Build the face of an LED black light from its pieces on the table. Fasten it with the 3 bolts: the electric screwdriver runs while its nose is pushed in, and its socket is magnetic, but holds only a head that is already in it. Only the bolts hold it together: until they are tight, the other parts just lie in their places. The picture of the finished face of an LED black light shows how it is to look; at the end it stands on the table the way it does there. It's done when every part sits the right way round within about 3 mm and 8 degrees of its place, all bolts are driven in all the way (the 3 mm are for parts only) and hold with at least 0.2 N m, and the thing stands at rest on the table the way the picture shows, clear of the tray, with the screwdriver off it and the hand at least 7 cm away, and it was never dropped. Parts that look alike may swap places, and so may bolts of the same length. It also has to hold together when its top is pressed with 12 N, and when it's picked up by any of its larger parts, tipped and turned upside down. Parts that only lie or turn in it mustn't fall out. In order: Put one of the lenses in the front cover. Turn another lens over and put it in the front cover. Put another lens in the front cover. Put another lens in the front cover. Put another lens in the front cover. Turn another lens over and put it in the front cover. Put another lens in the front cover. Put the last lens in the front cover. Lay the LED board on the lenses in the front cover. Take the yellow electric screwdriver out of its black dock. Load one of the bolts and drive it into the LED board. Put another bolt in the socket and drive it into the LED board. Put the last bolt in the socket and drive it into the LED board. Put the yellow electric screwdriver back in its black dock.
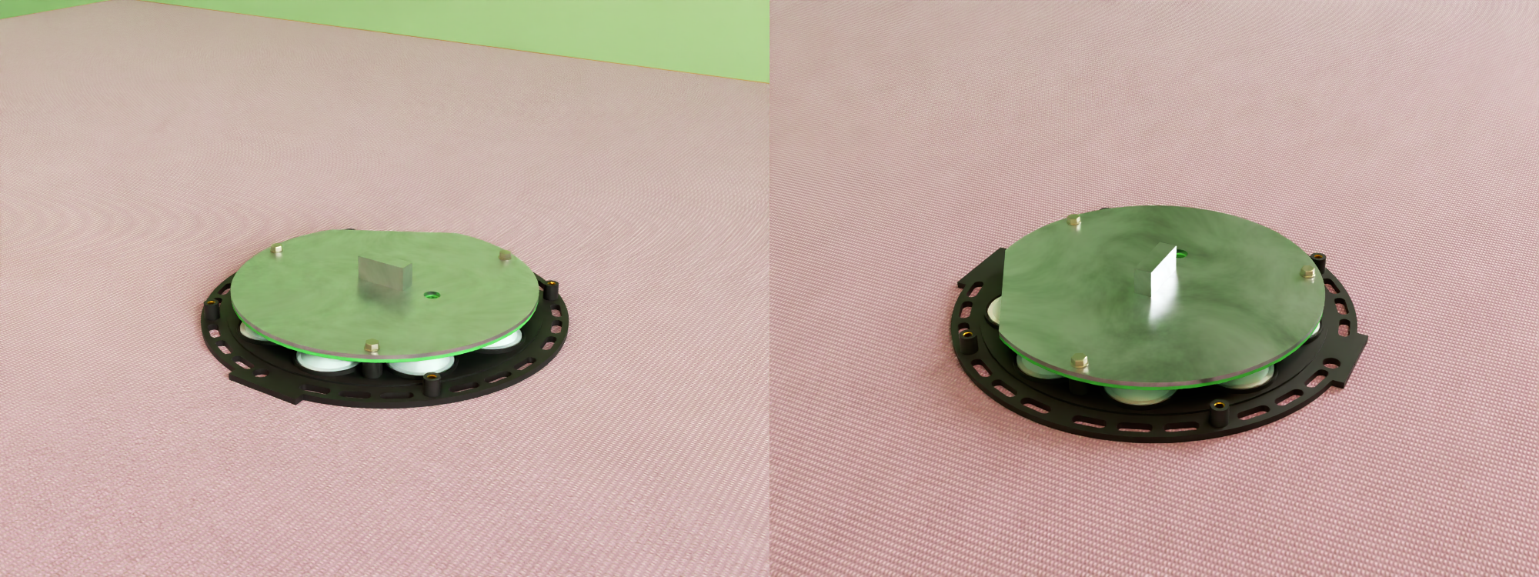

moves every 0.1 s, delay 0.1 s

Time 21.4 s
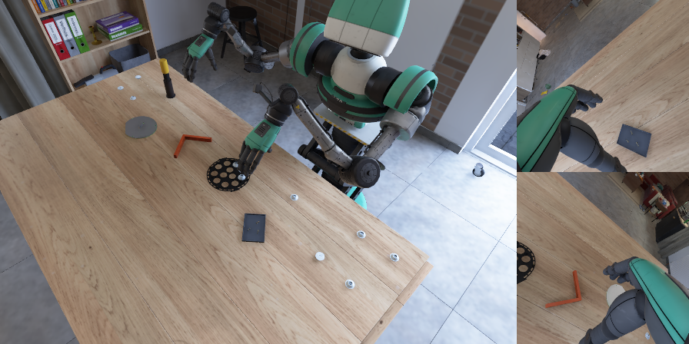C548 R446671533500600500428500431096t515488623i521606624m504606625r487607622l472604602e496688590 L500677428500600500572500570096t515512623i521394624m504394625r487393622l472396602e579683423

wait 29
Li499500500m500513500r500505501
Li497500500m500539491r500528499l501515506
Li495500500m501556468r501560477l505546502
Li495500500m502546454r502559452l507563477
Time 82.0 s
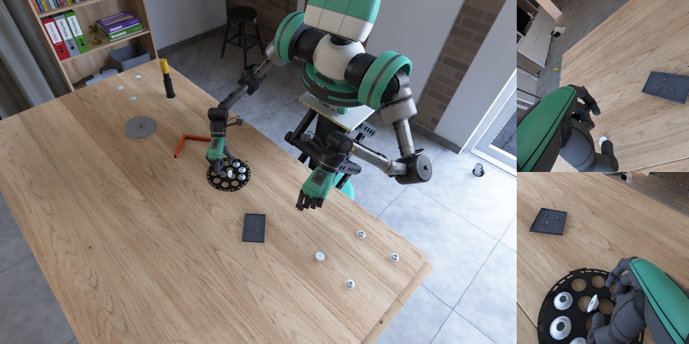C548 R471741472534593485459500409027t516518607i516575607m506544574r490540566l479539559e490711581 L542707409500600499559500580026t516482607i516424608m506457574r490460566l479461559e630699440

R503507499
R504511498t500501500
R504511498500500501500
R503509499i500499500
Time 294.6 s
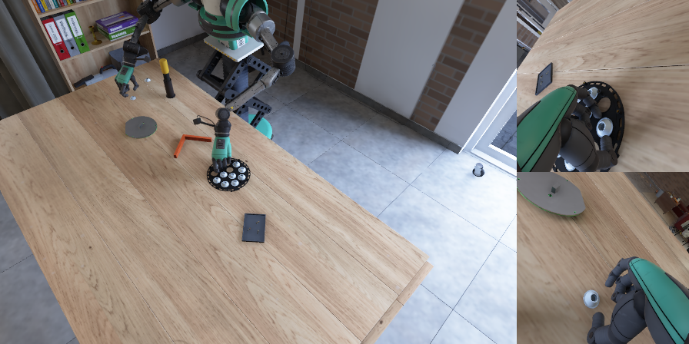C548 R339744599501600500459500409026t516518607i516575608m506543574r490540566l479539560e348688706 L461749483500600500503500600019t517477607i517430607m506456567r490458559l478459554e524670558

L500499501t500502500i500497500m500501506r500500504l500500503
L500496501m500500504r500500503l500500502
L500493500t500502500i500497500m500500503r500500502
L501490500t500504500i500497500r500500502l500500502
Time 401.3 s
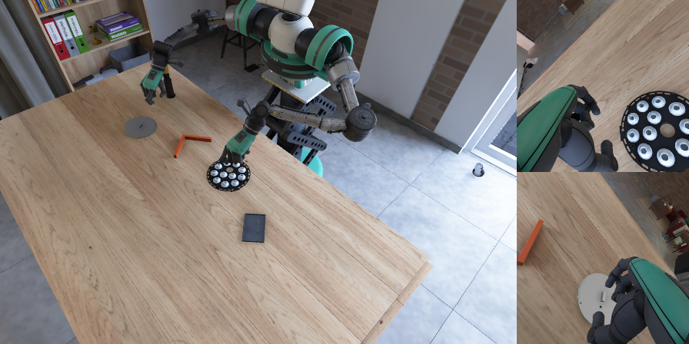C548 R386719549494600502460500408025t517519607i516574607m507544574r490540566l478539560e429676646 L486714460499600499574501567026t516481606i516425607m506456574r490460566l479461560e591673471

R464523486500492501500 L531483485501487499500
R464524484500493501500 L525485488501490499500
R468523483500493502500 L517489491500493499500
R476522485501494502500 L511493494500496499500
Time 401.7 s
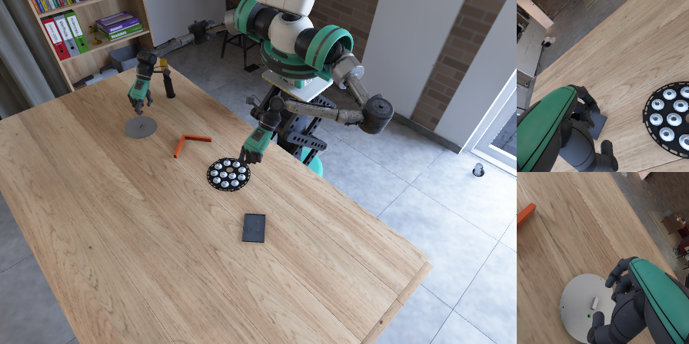C548 R373727543494600502471500404025t517519607i516574607m507544574r490540566l478539560e427682635 L497708455499600500562501578026t516481606i516425607m506456574r490460566l479461560e599668472

R484522490501496502500 L506497497500498500500
R491521495e500504488 L502499499
R496518498
R498513500
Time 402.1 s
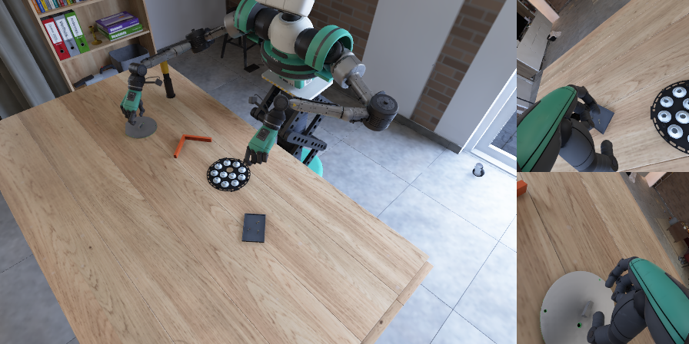C548 R365738538492600503477501403025t517519607i516574607m507544574r490540566l478539560e427686624 L500706453499600499559501581026t516481606i516425607m506456574r490460566l479461560e601666472

hold
R501501500
hold
hold
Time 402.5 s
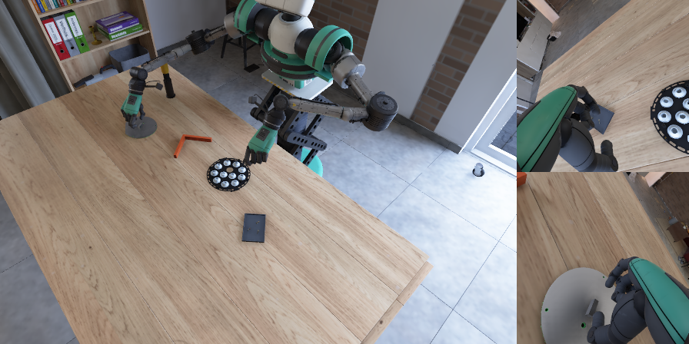C548 R365741538491600503477501403025t517519607i516574607m507544574r490540566l478539560e427686623 L500706454500600499559501581026t516481606i516425607m506456574r490460566l479461560e601666472

R500500500
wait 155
R500500501
R500504503499501500500
R500508506499503500500
R500509506
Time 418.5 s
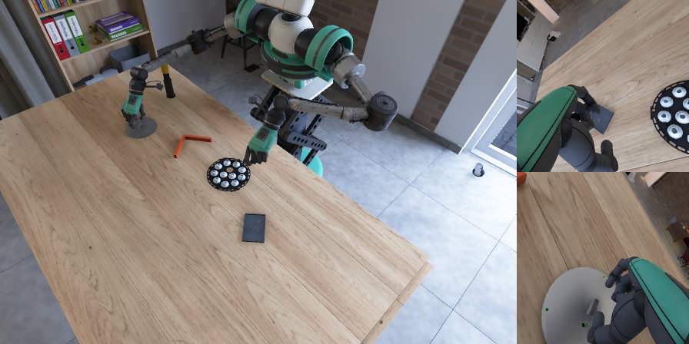C548 R365742539492600502476500403025t517519607i516574607m507544574r490540566l478539560e428687625 L500706453500600499559501581026t516481606i516425607m506456574r490460566l479461560e601666472

R499508504500501500500
R499508502
R500508501
R501508500
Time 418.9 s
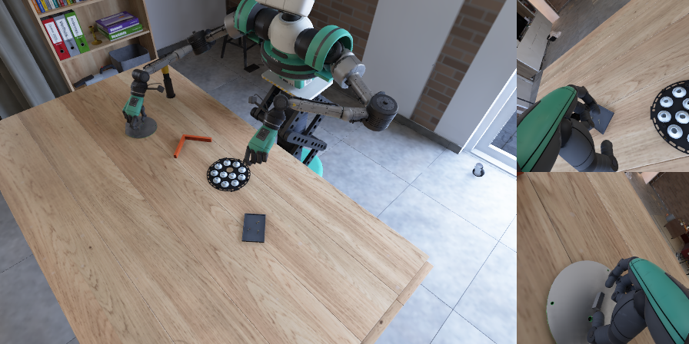C548 R364745540492600502474500403025t517519607i516574607m507544574r490540566l478539560e428688625 L500706454500600499559501581026t516481606i516425607m506456574r490460566l479461560e601666472

R501507500
R500504501
hold
hold
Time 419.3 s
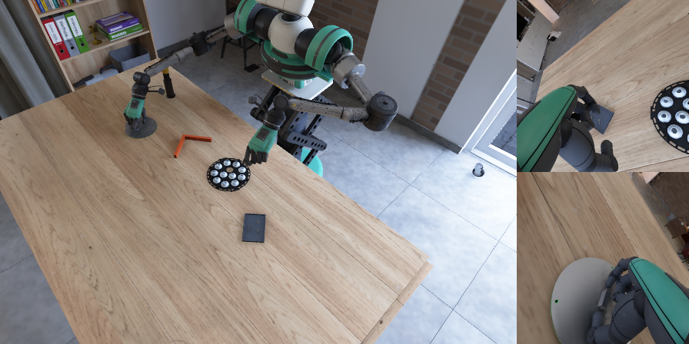C548 R364748541492600502474500403025t517519607i516574607m507544574r490540566l478539560e429689624 L500706454500600499559501581026t516481606i516425607m506456574r490460566l479461560e601666472

hold
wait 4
Rt500503500i500498500
Rt500503499i501496499r500500499l500500499
Rt500507498i501493498m500500497r500500497l501500497
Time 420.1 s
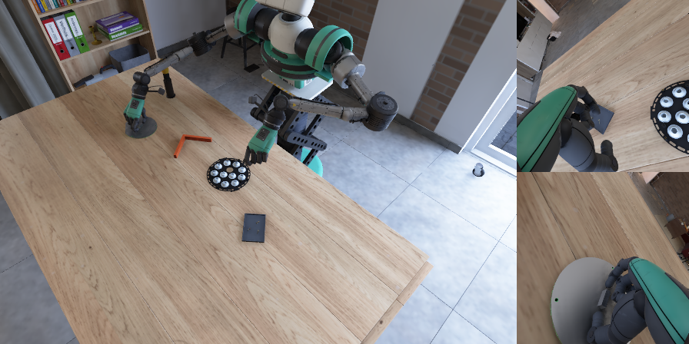C548 R364748541492600502474500403025t517519607i516574607m507544574r490540566l478539560e429689624 L500706454500600499559501581026t516481606i516425607m506456574r490460566l479461560e601666472

Rt500509497i501491497
Ri501493498m500500497r500500497l501501497
Rt501507499i501494499m500500497r500500497l501501497
Ri501495499m500500497r500500497
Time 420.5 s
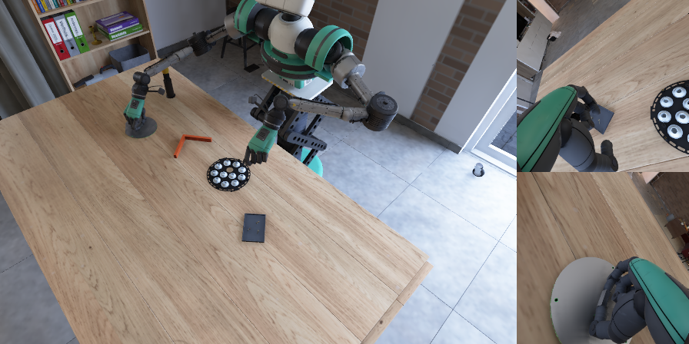C548 R364748541492600502474500403013t516528604i518566605m507544571r490540563l479539556e429689625 L500706454500600499559501581026t516481606i516425607m506456574r490460566l479461560e601666472

Rt501506499i501494499m500500497r500500497l500500498
Rt501507498i501493498m500500497r500500497l500500498
Rt501506499i501494499m500500497l500500498
Rt500503499i500496499m500500497r500501497l500501498
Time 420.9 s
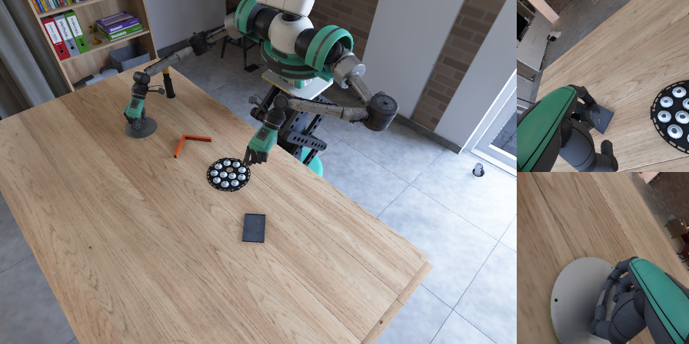C548 R364748541492600502474500403012t517528605i518566606m507544567r490540559l479540553e429689625 L500706454499600499559501581026t516481606i516425607m506456574r490460566l479461560e601666472

Rt500502500i500497500m500500497
Ri500497499m500501499r499502499l500501500
R500500500t501506498i501494498
Rt501508497i501492497l500501500
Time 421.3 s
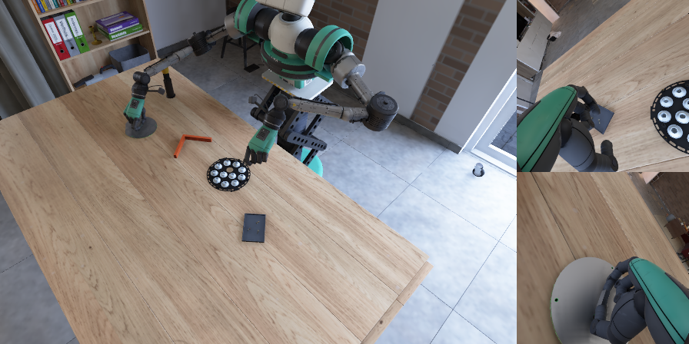C548 R364748541492600502474500403012t517528606i518566607m507544564r490542557l479541552e428689625 L500706454499600499559501581026t516481606i516425607m506456574r490460566l479461560e601666472

Rm500500499r500501499
Rt501509497i502490497
Rl500500499
Ri502491496
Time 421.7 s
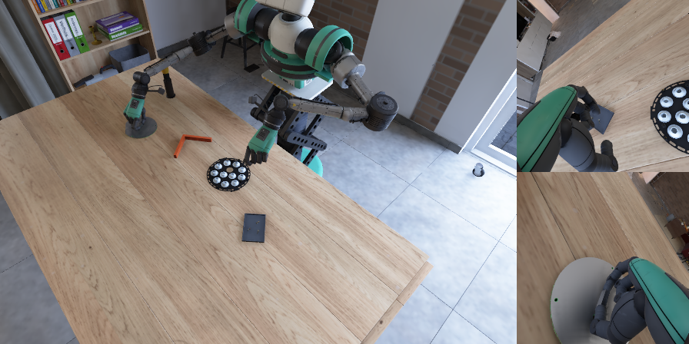C548 R364748541492600502474500403012t517528606i518565607m507545563r490543556l478542552e428689625 L500706454499600499559501581026t516481606i516425607m506456574r490460566l479461560e601666472

hold
hold
Ri501491496e502504499
hold
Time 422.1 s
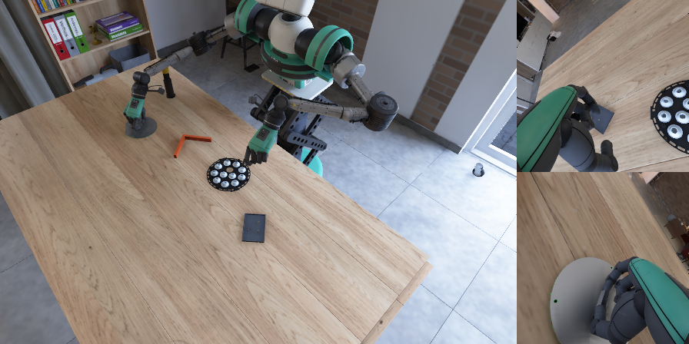C548 R364748541492600502474500403012t517528606i518565607m507545563r490543556l478541551e429689624 L500706454499600499559501581026t516481606i516425607m506456574r490460566l479461560e601666472

hold
hold
R500498500
R500494500
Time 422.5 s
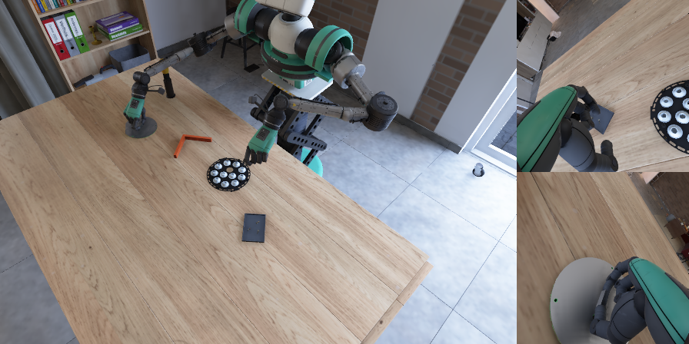C548 R364748541492600502474500403012t517528606i518565607m507545563r490543556l478541551e429690624 L500706454499600499559501581026t516481606i516425607m506456574r490460566l479461560e601666472

R499487500
R499481500
R501478500
R501476500
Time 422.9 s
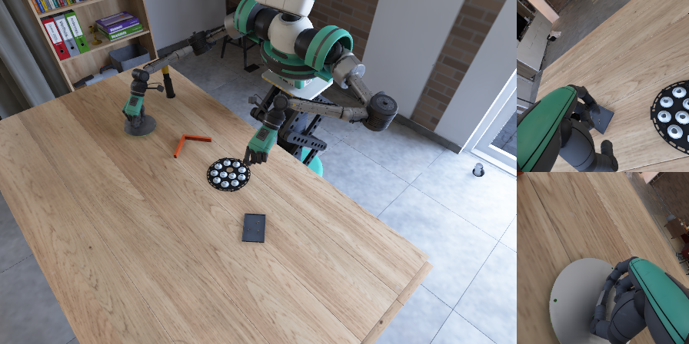C548 R364743541492600502474500403012t517528607i518565607m507545563r490543556l478541551e428688625 L500706454500600499559501581026t516481606i516425607m506456574r490460566l479461560e601666472

R501478499
R501483499
R501490500
R500495501
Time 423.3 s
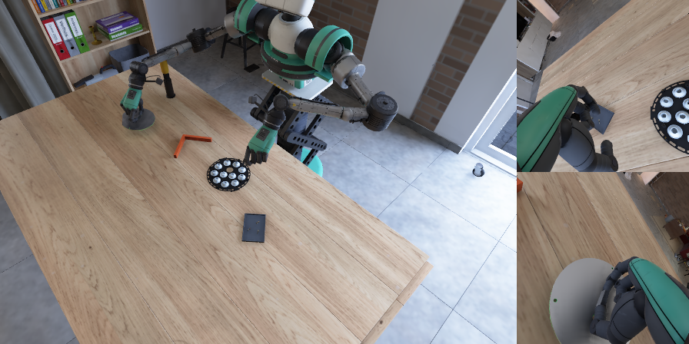C548 R365735540491600502474500403012t517528607i518565607m507545563r490543556l478541551e427686627 L500706454500600499559501581026t516481606i516425607m506456574r490460566l479461560e601666472

hold
hold
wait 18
Rt500509496
hold
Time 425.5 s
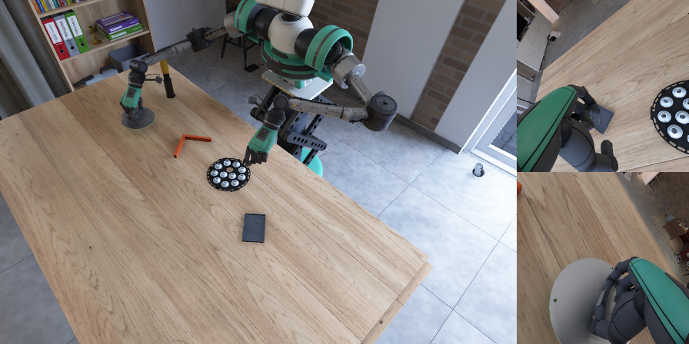C548 R365734541492600502474500403012t517528607i518565607m507545563r490543556l478541551e427686627 L500706454500600499559501581026t516481606i516425607m506456574r490460566l479461560e601666472

hold
hold
hold
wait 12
B500504500
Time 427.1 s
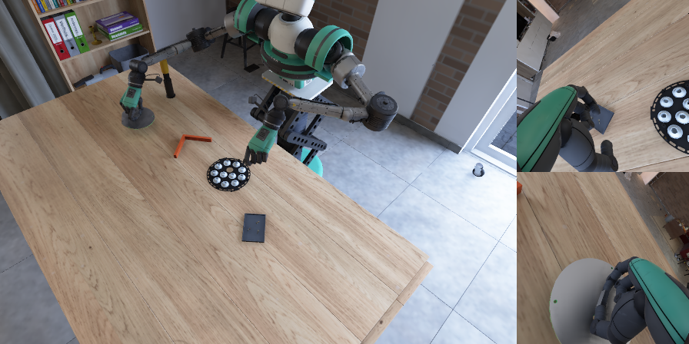C548 R365734541492600502474500403012t517528607i518565608m507545563r490543556l478541551e427686627 L500706454500600499559501581026t516481606i516425607m506456574r490460566l479461560e601666472

B500514501
B500527501
B499539502
B499547502
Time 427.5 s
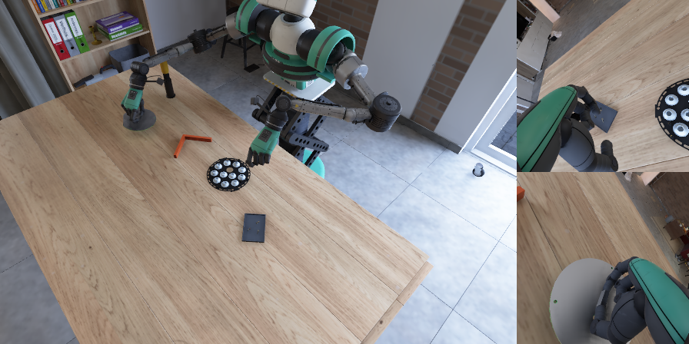C548 R370734535492600502474499403012t517528607i518565608m507545563r490543556l478541551e434686619 L505706448500600499559501581026t516481606i516425607m506456574r490460566l479461560e609666465

B500548502
B500544502
B499535501
B499522501
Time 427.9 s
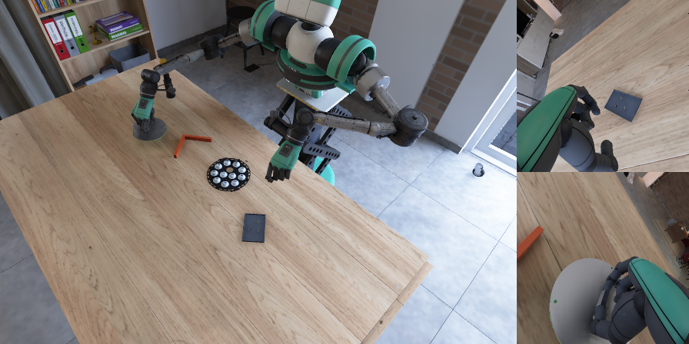C548 R384733520491600502475500403012t517528607i518565608m507545563r490543556l478541551e445686608 L520707434499600500558501581026t516481606i516425607m506456574r490460566l479461560e620666455

hold
hold
hold
hold
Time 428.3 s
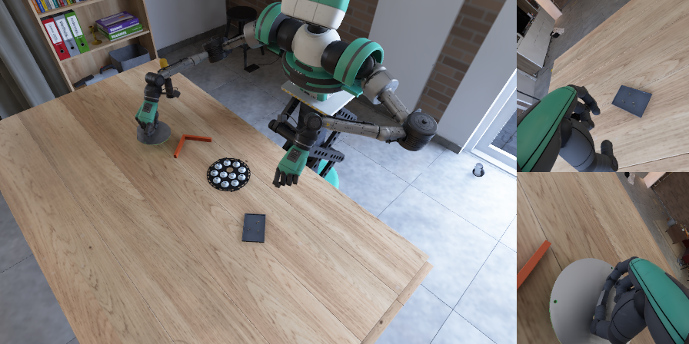C548 R388733517491600502475500403012t517528607i518565608m507545563r490543556l478541551e449686604 L524706431499600499558501581026t516481606i516425607m506456574r490460566l479461560e624666451

hold
hold
Ri502490495
hold
